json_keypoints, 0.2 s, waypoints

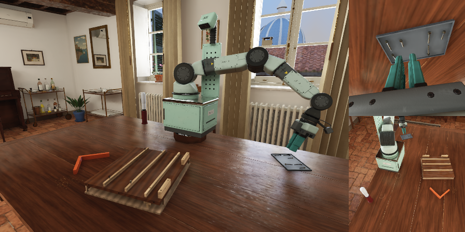R -8 521 60, 23 -33 -92, 84 54 2, 13. Camera 928 534 406, -80 -55 -24, -57 82 -1
{"arm": {"points": [-35.4, 560.2, 169.9, -21.6, 512.0, 59.7, 6.1, 529.6, 60.4]}}

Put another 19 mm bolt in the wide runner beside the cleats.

{"arm": {"points": [-44.6, 563.8, 149.8, -30.2, 514.8, 40.0, -3.2, 533.6, 40.0]}}
